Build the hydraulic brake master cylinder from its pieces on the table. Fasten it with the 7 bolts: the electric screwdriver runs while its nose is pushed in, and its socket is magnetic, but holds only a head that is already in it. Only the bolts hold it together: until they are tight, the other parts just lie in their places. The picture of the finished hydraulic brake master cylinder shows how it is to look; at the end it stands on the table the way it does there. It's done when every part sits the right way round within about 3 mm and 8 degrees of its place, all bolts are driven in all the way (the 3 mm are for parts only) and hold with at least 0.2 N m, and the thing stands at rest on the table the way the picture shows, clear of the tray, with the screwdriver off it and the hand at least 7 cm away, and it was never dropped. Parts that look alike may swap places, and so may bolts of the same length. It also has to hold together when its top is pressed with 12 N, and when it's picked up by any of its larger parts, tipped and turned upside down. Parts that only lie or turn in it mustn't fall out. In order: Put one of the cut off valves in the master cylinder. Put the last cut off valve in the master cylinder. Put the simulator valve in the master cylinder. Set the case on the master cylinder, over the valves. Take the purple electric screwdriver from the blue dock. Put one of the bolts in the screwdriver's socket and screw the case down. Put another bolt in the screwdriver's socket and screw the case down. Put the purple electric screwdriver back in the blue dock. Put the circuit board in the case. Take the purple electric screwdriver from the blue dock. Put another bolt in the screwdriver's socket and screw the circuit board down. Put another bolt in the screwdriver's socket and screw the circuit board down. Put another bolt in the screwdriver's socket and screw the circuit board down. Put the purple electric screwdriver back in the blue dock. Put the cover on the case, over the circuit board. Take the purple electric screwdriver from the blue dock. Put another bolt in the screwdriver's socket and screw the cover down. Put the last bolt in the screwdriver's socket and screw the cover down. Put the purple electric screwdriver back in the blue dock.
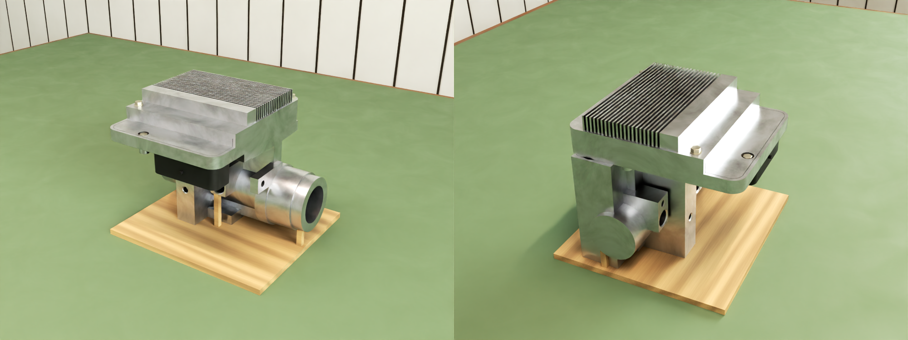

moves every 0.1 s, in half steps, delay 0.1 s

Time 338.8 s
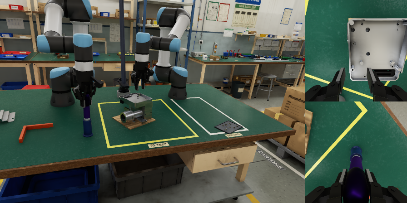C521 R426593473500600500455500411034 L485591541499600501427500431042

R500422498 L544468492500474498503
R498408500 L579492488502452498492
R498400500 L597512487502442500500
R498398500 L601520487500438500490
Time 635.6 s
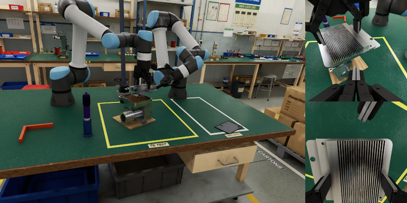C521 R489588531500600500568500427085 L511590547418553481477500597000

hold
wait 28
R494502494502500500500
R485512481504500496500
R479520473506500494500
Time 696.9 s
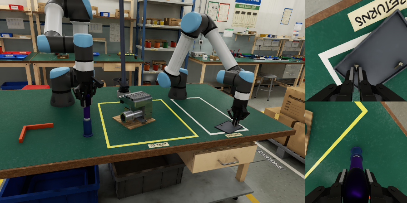C521 R427593473500600500455500411034 L628630520500600500400500507006

L498500494
L500502494
hold
L500504500
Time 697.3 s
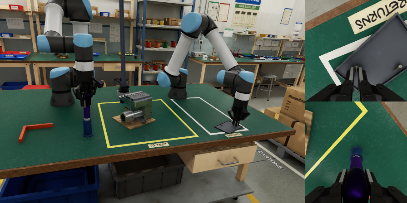C521 R427593473500600500455500411034 L628630519500600500400500507006

L498504500500500500494
hold
L500502500
hold
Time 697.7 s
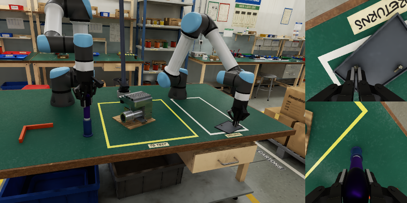C521 R427593473500600500455500411034 L628631518500600500400500507003

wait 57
R500498500 L500500500
R500480500 L496484500500502500500
R500456500 L490460501500504502500
R500424498 L464448500500516508500
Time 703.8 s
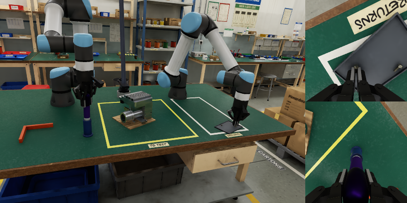C521 R427592473500600500455500411034 L628630519500600500400500508003

R500406498 L432452497501532514500
R500398498500500498500 L414460494501540518500
R504398502500500496500 L408460493499542520500
R519404511499500488500 L402462493497544522500
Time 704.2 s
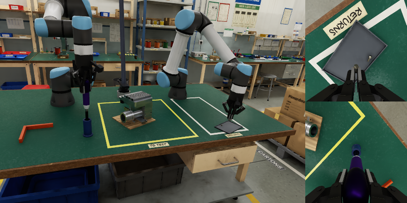C521 R427573473501600500455500411034 L615619518492600501404492528003

R537418524497500480500 L400464495495544522500
R554446539497500474500 L404470497493544522500
R570470550498500470500 L408472495491544524500
R579486558496500468500 L406472495491544524500
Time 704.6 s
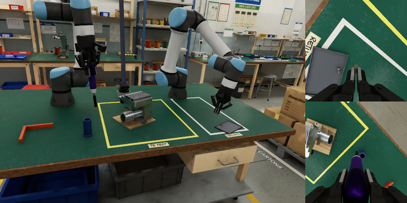C521 R434556478514599498456505411034 L594612517478598502421481558003

R581490560496500468500 L404470495489542523500
R583492558498500468500 L404470493487542523500
R583496556498498470500 L404470493487542523500
R583498558496498470500 L404466493485540523500
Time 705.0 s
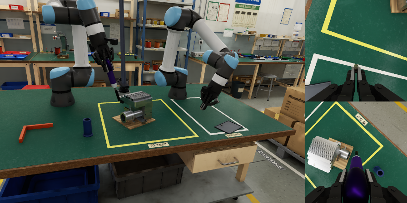C521 R452554491536593496457513410034 L573606516463593504448476582003

R581500558496500470500 L404466495483540523500
R577500556498500470500 L404468493481540523500
R573500554497500472500 L404468493479538525500
R571500552497500474500 L406470493479536525500
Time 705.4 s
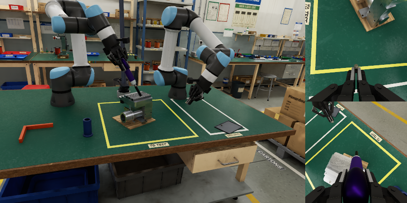C521 R470554503555583494461519410034 L552598514451587506479481596003

R568502549497500474500 L412472494479534525500
R564504541497500476500 L428478494481528521500
R560506535499498480500 L444484495485522515500
R551516521499498486500 L468490496490512509500
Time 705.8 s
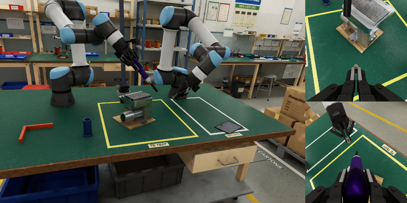C521 R484554514568572492464523409034 L533593513439579507505495600003

R540524506 L488496499
R522518499
R508506500
hold
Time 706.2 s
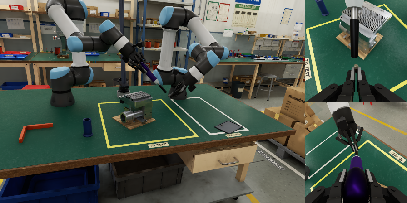C521 R493558517572568492466525409034 L529591513436577507511500599003

hold
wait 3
R498498500500500498500
hold
hold
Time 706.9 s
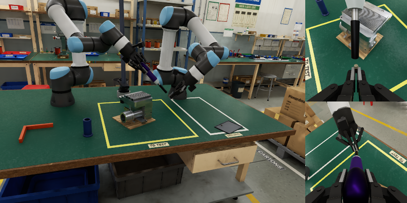C521 R493559517573568492467525409034 L529591513436577507511500599003

hold
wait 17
R502500500
R506508500
R510514501
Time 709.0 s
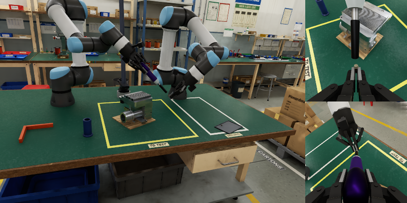C521 R493559517573568492467525409034 L529591513436577507511500599003

R510512499
R508508498 L500498500
R506508498
R506506500
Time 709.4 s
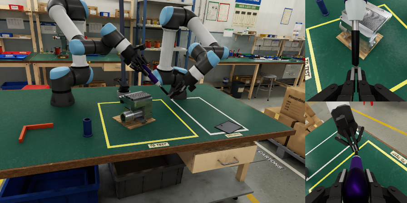C521 R495562517573568492467525409034 L529591513436577507511500599003

R508504500
R510506499
R508508498
R508508498
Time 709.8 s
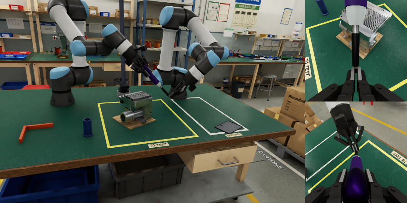C521 R496563516573568492467525409034 L530591513437577507511500599003

hold
hold
hold
hold
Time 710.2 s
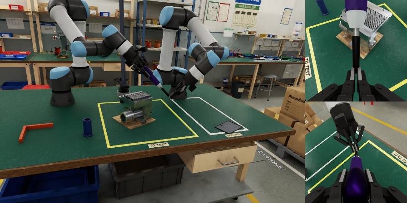C521 R497563516573568492467525409034 L530591513437577507511500599003

R498500500
R496498500
R498498500
hold
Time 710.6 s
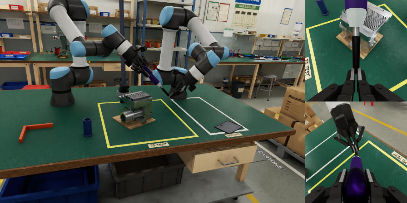C521 R497563516573568492467525409034 L529591513437577507511500599003

hold
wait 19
L500500500500502500514
L500500500500502500505
hold
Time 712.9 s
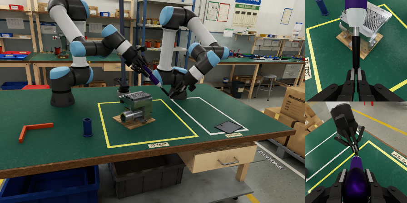C521 R496563516573568492467525409034 L529591513437577507511500599007

hold
R498496500 L502500500502498500500
R484484501500500502500 L520494499504494496500
R468468498502500508500 L544490498508488492500
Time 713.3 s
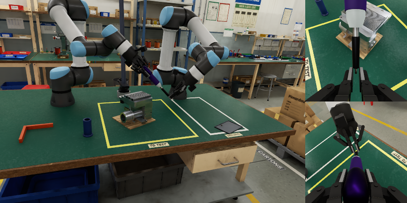C521 R496563516573568492467525409034 L529591513436577507511500599011

R463456486503502528500 L570504502515476485500
R465454474505500550500 L588526502523464475500
R469454470507500560500 L596538503525458471500
R472456469507500562500 L598544503525456471500
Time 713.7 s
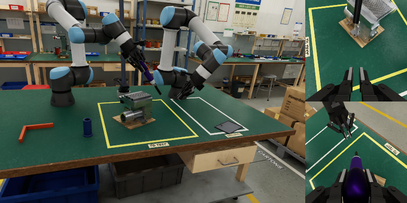C521 R489555513557582494462520410034 L544593513444583506492488599011

R472460469507500564500 L600546505524452469500
R473470473507500560500 L598544505520450469500
R481492479506500544500 L600542503516448469500
R491514486503500526500 L598540503514450469500
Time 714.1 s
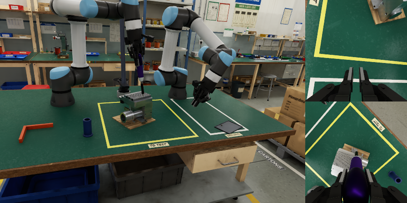C521 R483547507514599499456505411034 L565602514461592504455477586011

R496516494501500512500 L594540503512450471500
L594542505510450470504
L588540504507452472500
L580536504505454474497
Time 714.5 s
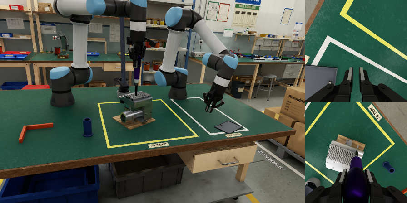C521 R482550505502600501455501411034 L586611515480598502422483560015

L576536502501458476500
L572540500499460478500
R502498500500500502500 L550544501499472484500
L526544499501486490500
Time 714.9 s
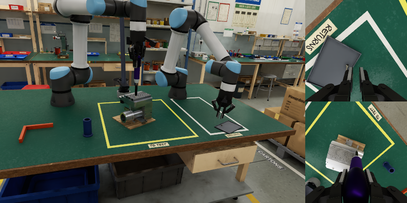C521 R482550505502600500455501411034 L603619515496600500405496531012

L510530499500494494500
hold
hold
hold
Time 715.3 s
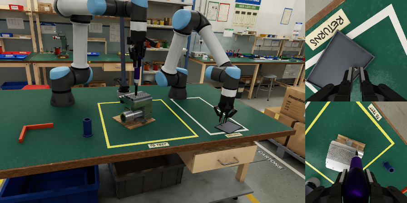C521 R482550505501600500455501411034 L607625515500600500403500525012

hold
hold
hold
hold
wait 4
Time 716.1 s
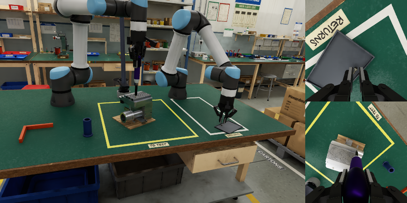C521 R482550505501600500455501411034 L607625515500600500403500525012

hold
hold
hold
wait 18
R500504500
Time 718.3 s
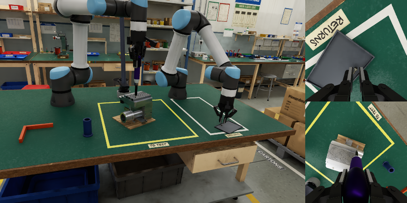C521 R482550505501600500455501411034 L607625515500600500403500525012

R500512500
R500520502
R498522502
R498516502
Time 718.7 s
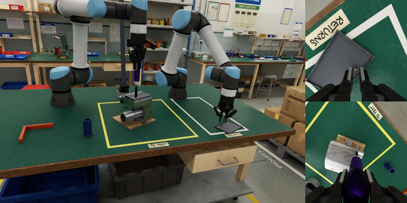C521 R482553505501600501455501411034 L607625515500600500403500525012

hold
hold
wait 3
R500498498
hold
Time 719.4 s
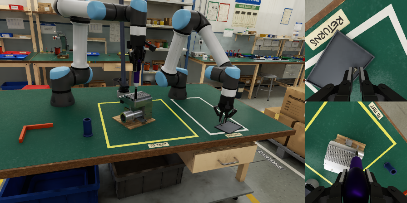C521 R482555506501600500455501411034 L607625515500600500403500525012

hold
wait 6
R498500500
R498502500
R500504500
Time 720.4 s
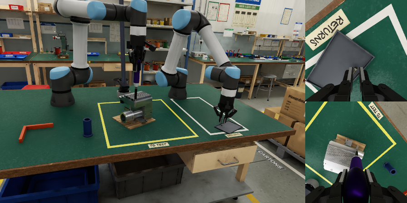C521 R482555505501600500455501411034 L607625515500600500403500525012

R500504500
R500504500
R500504500
R500504500
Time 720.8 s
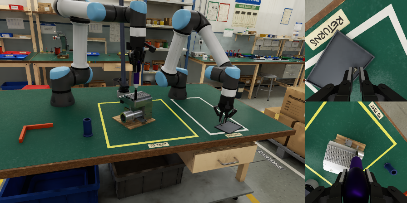C521 R482556505501600501455501411034 L607625515500600500403500525012

R500504500
hold
hold
hold
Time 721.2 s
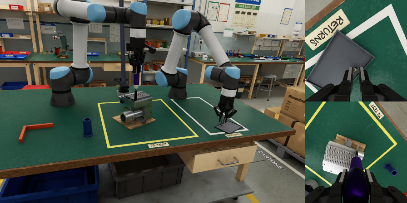C521 R482557505501600500455501411034 L607625515500600500403500525012

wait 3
R500500500
R500504500
R500510500
R500510500
R500510500
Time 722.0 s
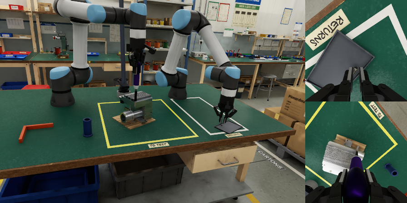C521 R482558505501600501455501411034 L607625515500600500403500525012

hold
R500508502
R500510502
hold
